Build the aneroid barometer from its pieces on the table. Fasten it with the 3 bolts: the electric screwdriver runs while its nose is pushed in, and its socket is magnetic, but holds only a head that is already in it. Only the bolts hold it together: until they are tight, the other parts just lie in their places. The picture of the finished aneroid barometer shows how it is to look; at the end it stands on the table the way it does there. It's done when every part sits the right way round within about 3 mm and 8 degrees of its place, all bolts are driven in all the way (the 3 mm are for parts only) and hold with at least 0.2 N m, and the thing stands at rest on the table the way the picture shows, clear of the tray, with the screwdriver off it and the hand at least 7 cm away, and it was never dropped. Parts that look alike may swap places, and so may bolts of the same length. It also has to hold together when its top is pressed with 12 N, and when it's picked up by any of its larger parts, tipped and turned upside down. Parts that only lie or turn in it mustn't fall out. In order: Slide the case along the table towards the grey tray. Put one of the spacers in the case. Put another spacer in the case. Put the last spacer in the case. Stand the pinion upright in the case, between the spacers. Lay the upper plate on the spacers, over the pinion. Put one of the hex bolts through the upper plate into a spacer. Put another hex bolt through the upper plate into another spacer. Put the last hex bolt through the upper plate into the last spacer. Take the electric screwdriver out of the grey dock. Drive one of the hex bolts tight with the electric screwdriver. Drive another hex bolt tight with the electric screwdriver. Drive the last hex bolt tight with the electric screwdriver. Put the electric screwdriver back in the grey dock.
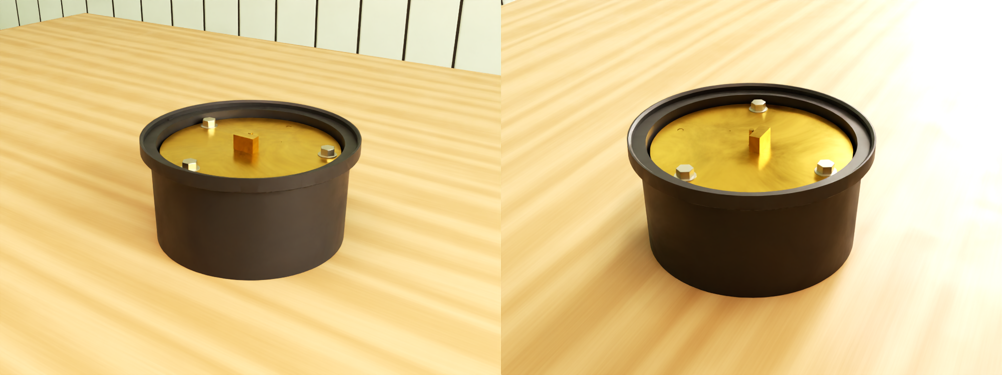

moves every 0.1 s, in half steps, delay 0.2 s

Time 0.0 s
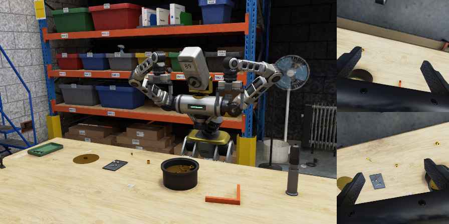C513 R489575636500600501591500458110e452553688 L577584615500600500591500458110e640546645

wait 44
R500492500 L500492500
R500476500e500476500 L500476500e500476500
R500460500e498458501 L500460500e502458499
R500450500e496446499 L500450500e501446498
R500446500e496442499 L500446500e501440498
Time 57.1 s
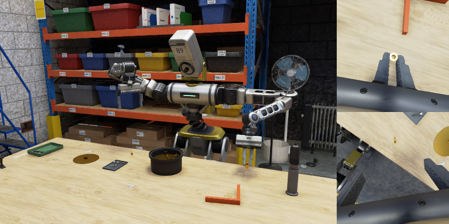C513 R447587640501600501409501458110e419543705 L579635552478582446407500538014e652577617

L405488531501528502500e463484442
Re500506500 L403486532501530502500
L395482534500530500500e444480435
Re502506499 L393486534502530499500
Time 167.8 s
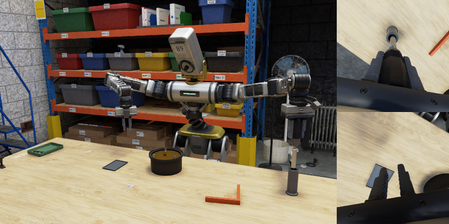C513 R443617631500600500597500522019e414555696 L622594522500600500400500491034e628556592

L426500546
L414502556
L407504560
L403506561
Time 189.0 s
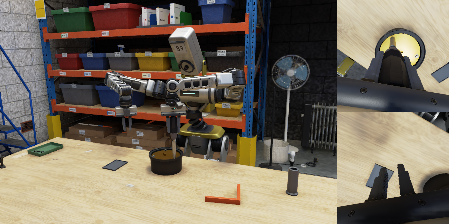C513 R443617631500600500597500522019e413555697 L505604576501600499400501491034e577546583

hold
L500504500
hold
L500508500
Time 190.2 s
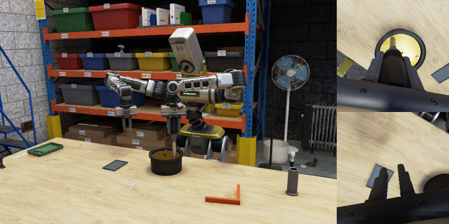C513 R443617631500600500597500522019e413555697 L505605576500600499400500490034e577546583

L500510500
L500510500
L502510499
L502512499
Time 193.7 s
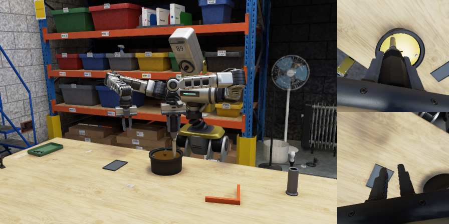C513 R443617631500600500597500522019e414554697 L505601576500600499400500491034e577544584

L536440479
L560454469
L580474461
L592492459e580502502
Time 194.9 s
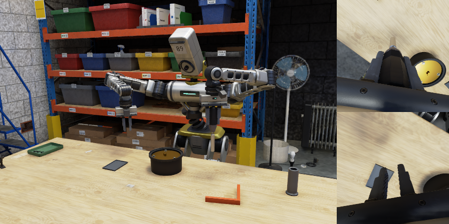C513 R443617631500600500597500522019e414555697 L553590554500600499400500491034e617549588

L595502454
L597506454
L596506456
L594504457
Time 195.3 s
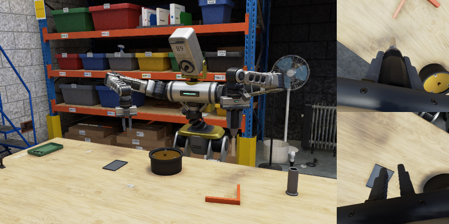C513 R443617631500600500597500522019e413554697 L574592544500600499400500491034e627553592

L595502454
L597504454
L595506454e505502505
L594504457
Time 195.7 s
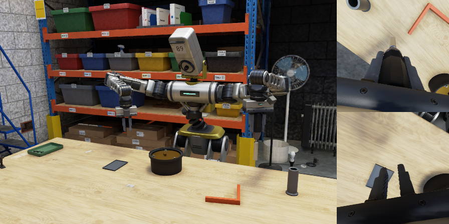C513 R443617631500600500597500522019e413554697 L595593534500600500400500491034e631556595

L592500459
L581502465
L564502469
L540500478
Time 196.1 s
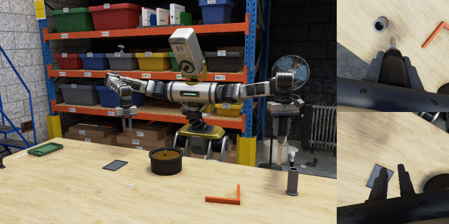C513 R443617631500600500597500522019e414555697 L615595525500600500400500490034e630556594

L518500489
hold
hold
hold
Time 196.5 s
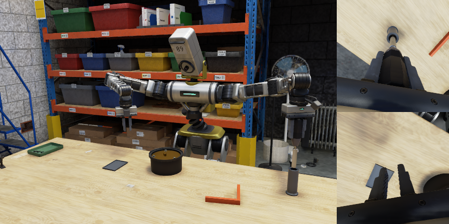C513 R443617631500600500597500522019e414555697 L623595521500600499400500490034e628556592

hold
hold
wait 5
L501502502
L501510502
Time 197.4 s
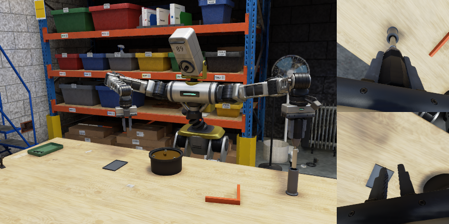C513 R443617631500600500597500522019e414555697 L623595521500600499400500491034e628556592

L499526502
L496548501
L498564501
L500568500
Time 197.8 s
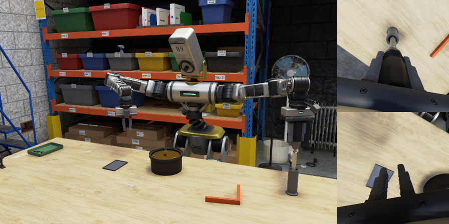C513 R443617631500600500597500522019e414555697 L623602522500600499400500491034e630559593

L500568500
L498566501
L500556500
L500536500e502504501
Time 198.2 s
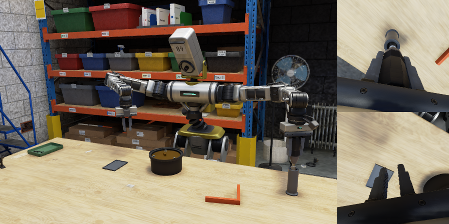C513 R443617631500600500597500522019e414555697 L622617521500600499400500491034e632565594

L501516502
L498504501
hold
hold
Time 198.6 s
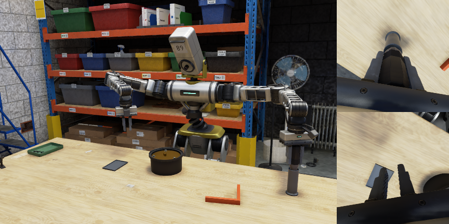C513 R443617631500600500597500522019e413554696 L623622522501600499400500490034e633565594

hold
hold
L496504499500500500515
L496504499500500500514
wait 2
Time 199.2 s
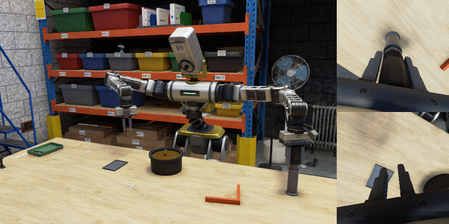C513 R443617631500600500597500522019e413554696 L622622521501600499400501490048e633565594

L502498501
L502488499
L501464498
L501436498
L503420497
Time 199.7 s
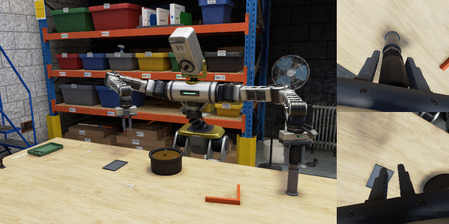C513 R443617631500600500597500522019e413554696 L622620521501600499400501490048e632564594

L503416497
L501430498
L500454500
L500476500
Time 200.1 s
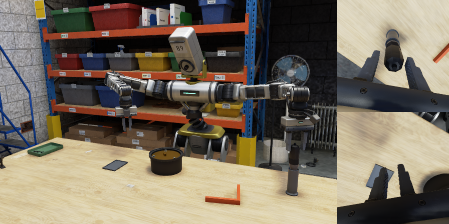C513 R443617631500600500597500522019e413554696 L623603521500600498400500490048e630559593

L500490500
hold
hold
hold
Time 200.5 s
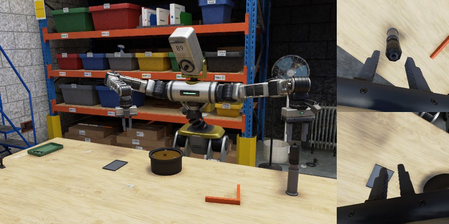C513 R443617631500600500597500522019e413554696 L623599521501600499400501490048e629558592

hold
hold
hold
hold
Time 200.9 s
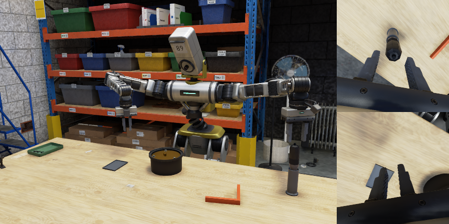C513 R443617631500600500597500522019e413554696 L623599521501600499400501490048e629558592

hold
hold
hold
hold
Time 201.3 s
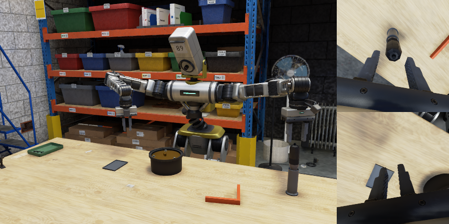C513 R443617631500600500597500522019e413554696 L623599521501600499400501490048e629558592

done
